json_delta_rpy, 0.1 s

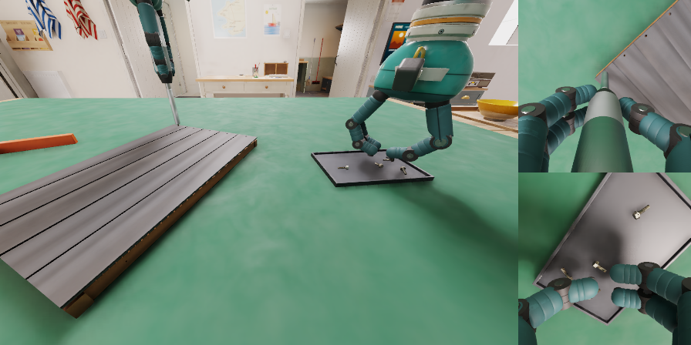R 429 -199 19, 3 3 -100, 69 72 4, 10, tips 0 -14 129, 12 13 131, -12 13 131. L 585 185 136, 1 0 -100, -94 -35 -1, 19, tips 0 20 145, 12 -15 147, -12 -16 146. Base. Camera 181 -1 146, 84 -1 -54, -1 -100 0

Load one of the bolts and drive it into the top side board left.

{"left": {"grip": 0.03}}
